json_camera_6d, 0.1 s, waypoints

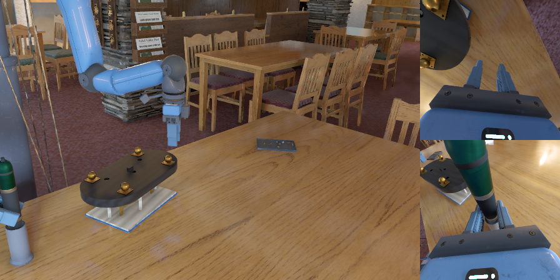R -408 152 790, 85 38 37, 22 39 -90, 31. L -112 -2 1186, -3 93 37, 11 -37 92, 34. Base. Camera 573, 3 -92 -38
{"right": {"position": [-0.408, 0.152, 0.790], "rotation": [0.480, -0.842, -0.245, 0.220, 0.386, -0.896], "gripper": 0.031}, "left": {"position": [-0.112, -0.002, 1.186], "rotation": [-0.993, -0.074, 0.093, 0.114, -0.366, 0.924], "gripper": 0.034}, "base": [0.000, 0.000, 0.000]}

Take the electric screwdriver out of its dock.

{"right": {"position": [-0.408, 0.152, 0.790], "rotation": [0.480, -0.842, -0.246, 0.219, 0.386, -0.896], "gripper": 0.000}, "left": {"position": [-0.112, -0.002, 1.186], "rotation": [-0.992, -0.074, 0.100, 0.121, -0.367, 0.923], "gripper": 0.034}, "base": [0.000, 0.000, 0.000]}
